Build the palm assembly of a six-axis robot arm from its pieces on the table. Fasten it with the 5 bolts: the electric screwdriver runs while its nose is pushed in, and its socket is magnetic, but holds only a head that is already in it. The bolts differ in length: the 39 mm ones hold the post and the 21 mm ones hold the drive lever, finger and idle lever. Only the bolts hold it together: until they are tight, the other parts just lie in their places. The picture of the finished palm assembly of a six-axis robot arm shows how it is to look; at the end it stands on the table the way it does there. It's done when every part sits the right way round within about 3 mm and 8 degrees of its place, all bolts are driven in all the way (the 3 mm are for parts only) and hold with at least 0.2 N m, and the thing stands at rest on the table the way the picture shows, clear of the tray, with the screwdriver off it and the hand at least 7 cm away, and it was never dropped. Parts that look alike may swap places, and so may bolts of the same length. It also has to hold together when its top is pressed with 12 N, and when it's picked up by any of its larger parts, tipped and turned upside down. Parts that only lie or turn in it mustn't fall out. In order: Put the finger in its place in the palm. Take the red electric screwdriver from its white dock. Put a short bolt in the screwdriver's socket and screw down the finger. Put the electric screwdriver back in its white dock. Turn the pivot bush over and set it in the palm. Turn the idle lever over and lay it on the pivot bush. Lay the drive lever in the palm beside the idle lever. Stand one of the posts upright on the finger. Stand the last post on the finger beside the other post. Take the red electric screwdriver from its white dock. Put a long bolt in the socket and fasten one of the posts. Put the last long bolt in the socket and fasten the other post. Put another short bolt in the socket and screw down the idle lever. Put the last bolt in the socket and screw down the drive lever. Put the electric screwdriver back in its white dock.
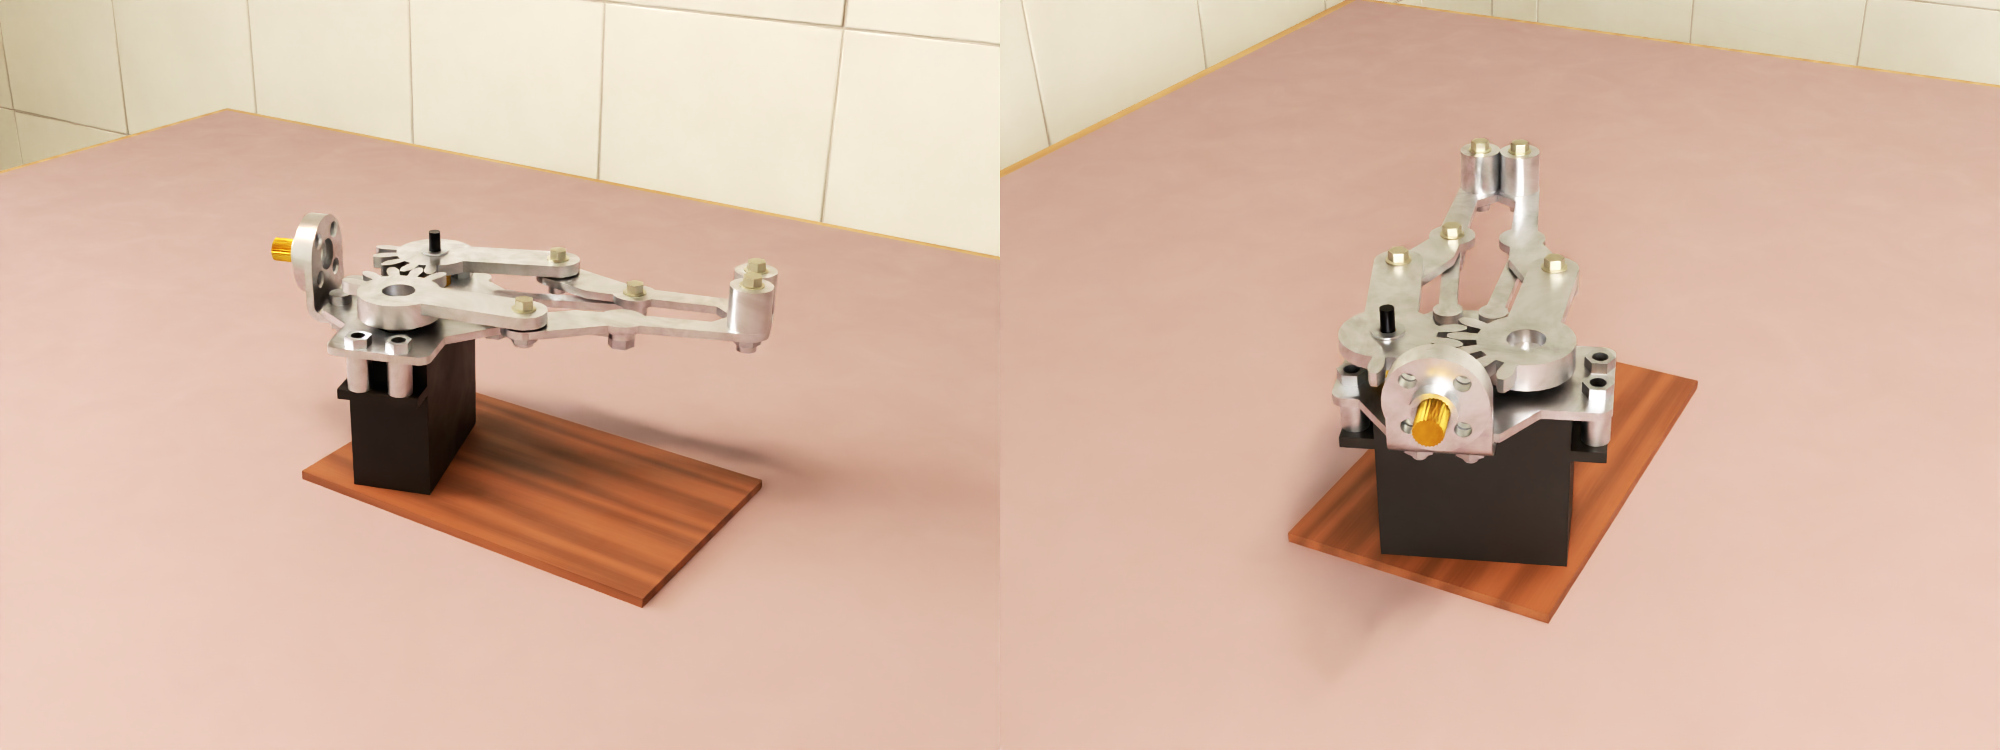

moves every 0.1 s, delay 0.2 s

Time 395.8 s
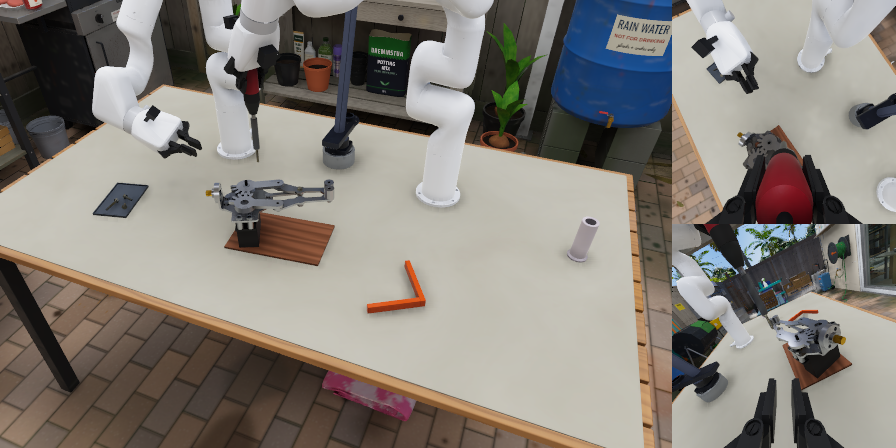C539 R409674541590525464456548424015e410578604 L459622524476593529577500564037e569577555

R487507499526509499500 L553501479
R487507499526509499500 L555500479
R487507499525510498500 L551499481
R487506499525510498500 L544502484
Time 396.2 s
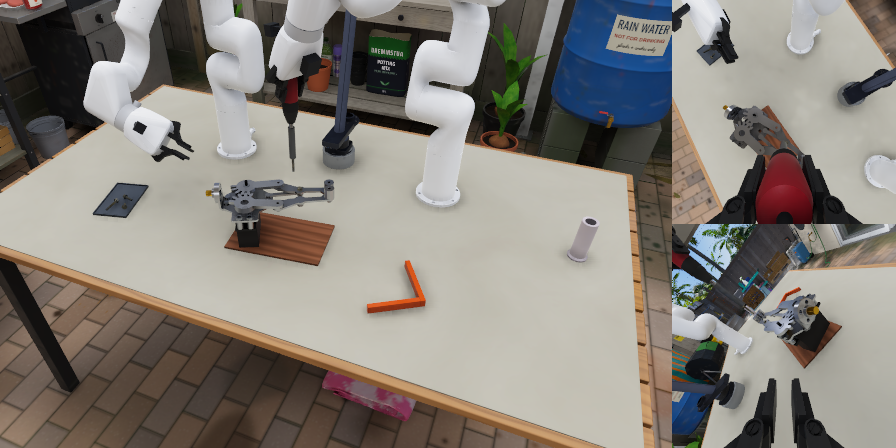C539 R403677541586537465449574455015e411578606 L482623516476593529577500564037e577578566

R487506500524511499500 L534506486
R487506499525512499500 L524510490
R487507499525514499500 L511507494
R487507498525515500500 L503504498
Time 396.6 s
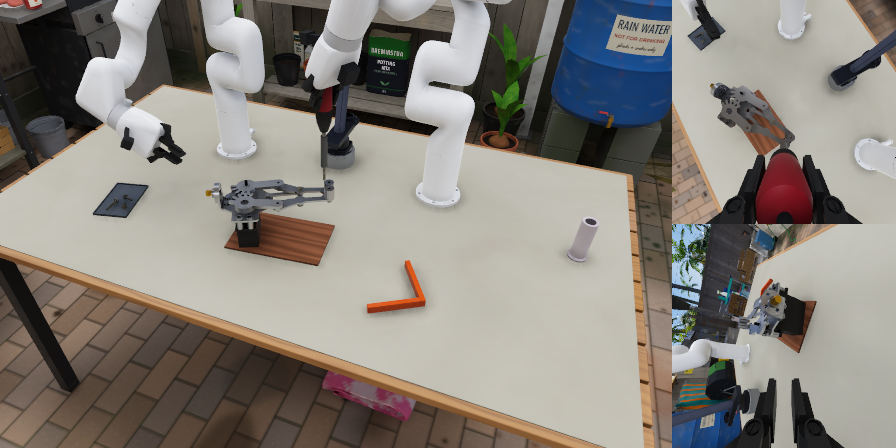C539 R398679540581548467448585495015e411578606 L498625510477593529577499564037e581579571

R487506498524515500500
R487506498523514499500
R487506499522515499500
R487507499521516500500
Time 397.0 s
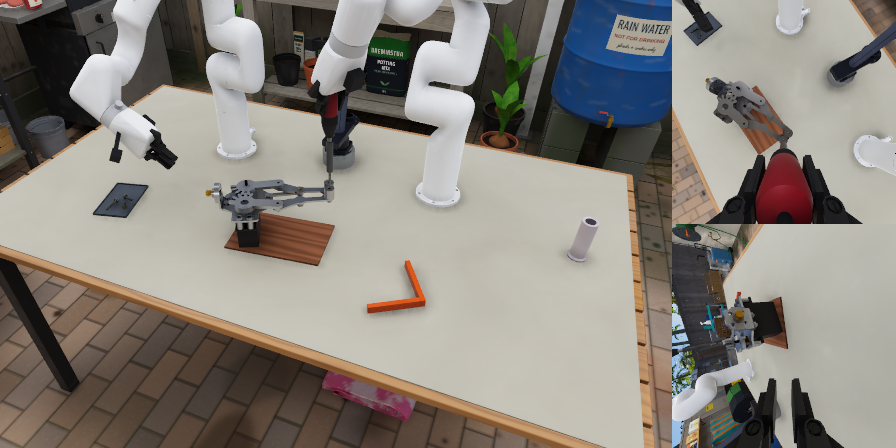C539 R392682539575559469452580537015e412578607 L498627509477593529577499563037e581579572

R486506498520517501500
R486507499521518501500
R486507499521518500500
R487507500520518500500
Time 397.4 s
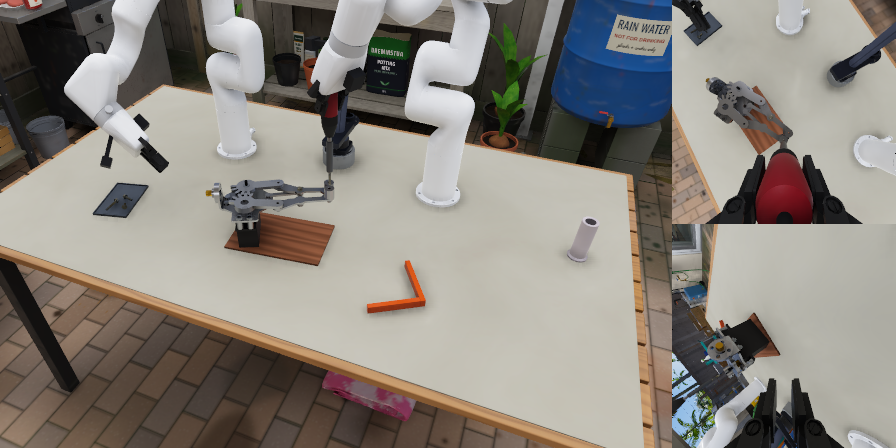C539 R386685539567569472466562571015e412578607 L498627509477593529577499563037e581579572

R487506500519519501500
R487505500518520501500
R488504500518520501500
R487505500518521502500
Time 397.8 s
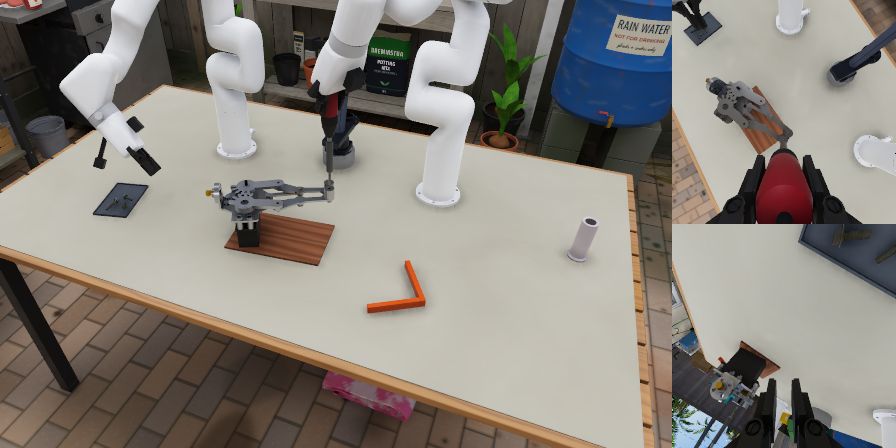C539 R380688539559577475490538592015e412578606 L498627509477593529577499563037e581579572

R486506498518522502500
R486507498518522502500
R486507498516522502500
R486506498515523503500
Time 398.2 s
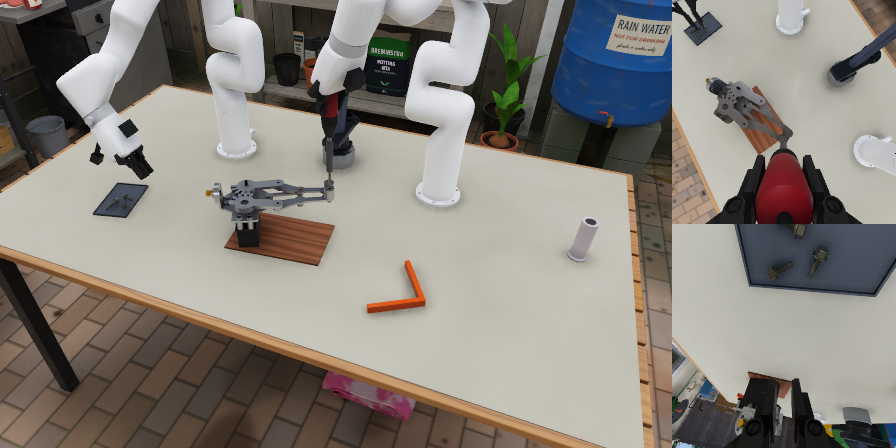C539 R374691538550584479521511597015e412578605 L498627509477593529577499563037e581579572

R487506498514524503500
R488506497513523503500
R487507499514523504500
R487507499513523504500
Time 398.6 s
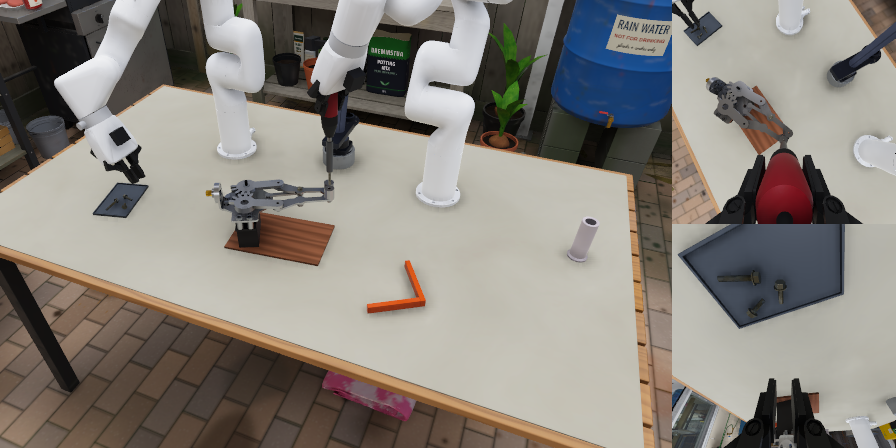C539 R368694537539590483554493584015e412578604 L498627509477593529577499563037e581579572

R486506500511524504500
R487506500510525504500
R488506499510525504500
R488507500510524505500
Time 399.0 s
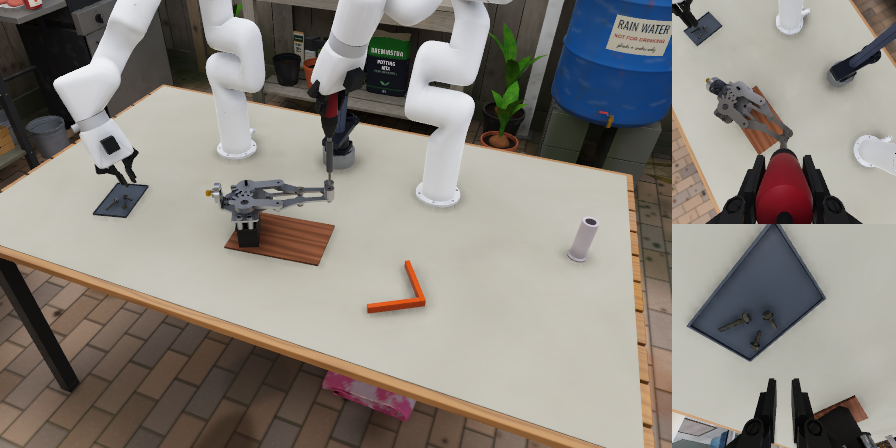C539 R362696537528595487581484556015e411579602 L498627509477593529577499563037e581579572

R486506499509525505500
R486506499509526505500
R485506500508527506500
R485505499507527507500
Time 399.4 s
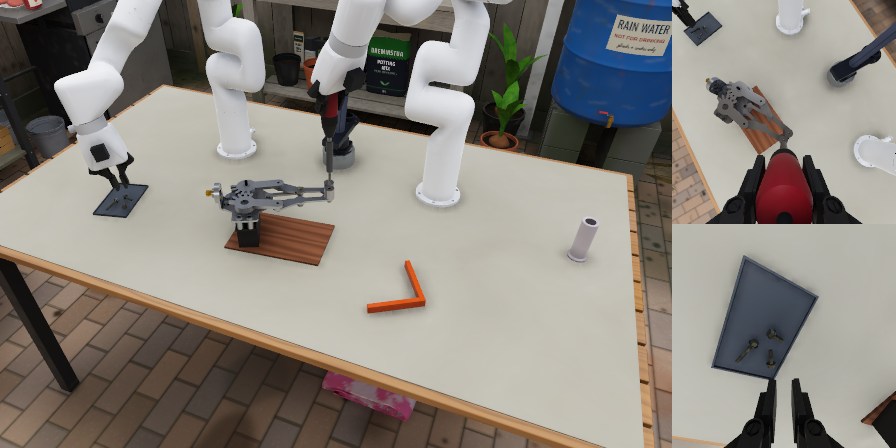C539 R356699537518598492597484520015e410579599 L498627509477593529577499563037e581579572

R485506500506527507500
R486505499505526507500
R486505500504525506500
R489504499503520505500
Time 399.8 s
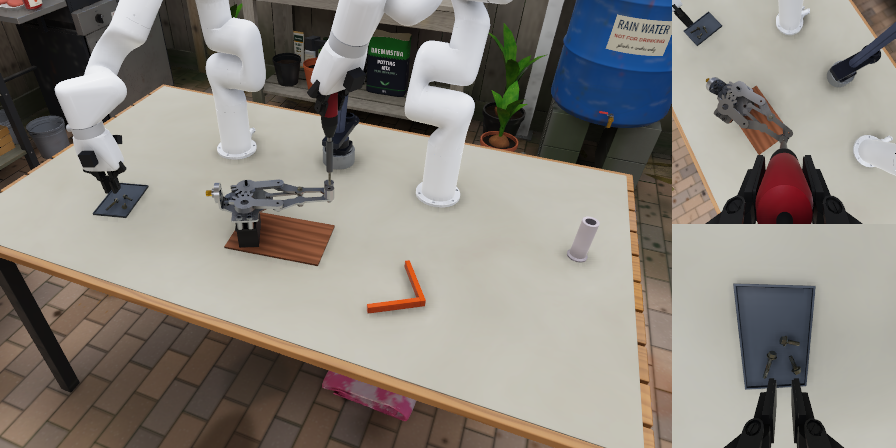C539 R349702537506600497597494478015e410580596 L498627509477593529577499563037e581579572

R494503499503512503500
R496501500502506502500
hold
hold
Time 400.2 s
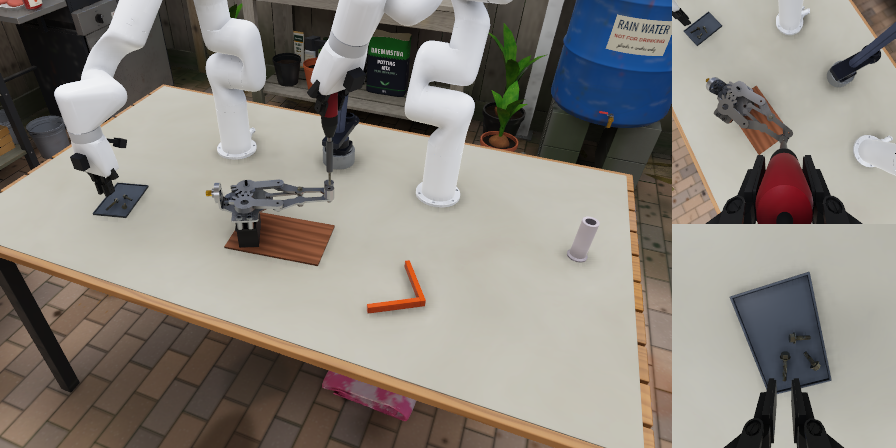C539 R346703537500600501591500458015e409581594 L498627509477593529577499563037e581579572

R501500500
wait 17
L500501500
L500503500
L500504500
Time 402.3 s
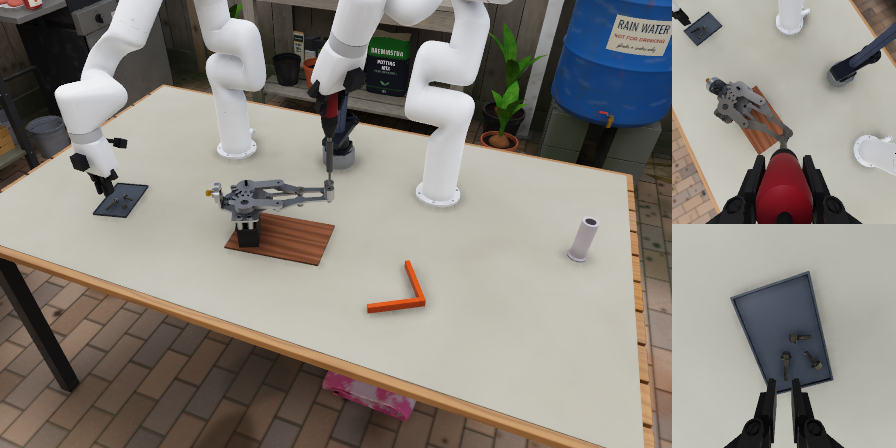C539 R346703537500600501591500458015e409581594 L498627509477593529577499563037e581579572

L500504500
L500504500
L500503501
L500502501
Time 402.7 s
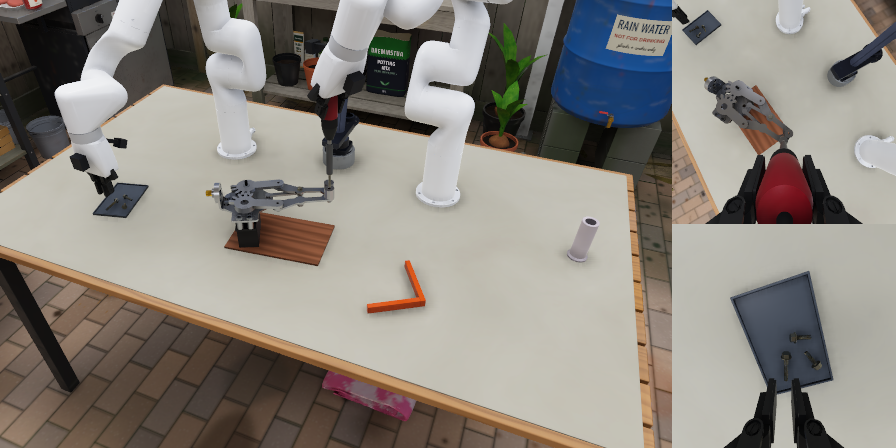C539 R346703537500600501591500458015e409581594 L498629509477593530577499563037e581579572

L500502500
L500503499
L500499500
hold
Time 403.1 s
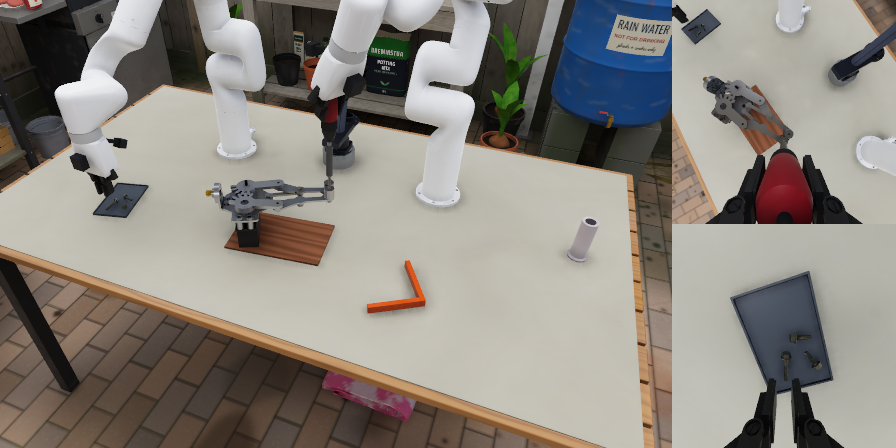C539 R346703537500600501591500458015e409581594 L498630509477593529577499563037e581579572

hold
hold
hold
hold
